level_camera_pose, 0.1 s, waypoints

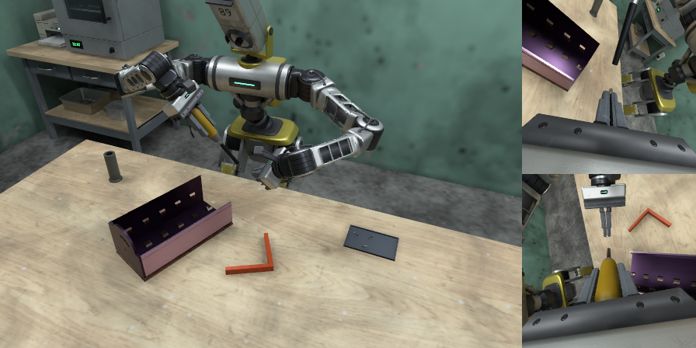R -148 503 938, 57 82 0, -40 28 -87, 31. L -8 636 911, -53 58 62, 49 -38 78, 2. Base. Camera 824, 0 58 82, 100 -1 0
R463626484557582500460528413031 L498659478447558562549462578002 B500500500

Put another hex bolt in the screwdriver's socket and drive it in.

R463625485557582500460528413000 L492659481445555563552463577000 B500500501
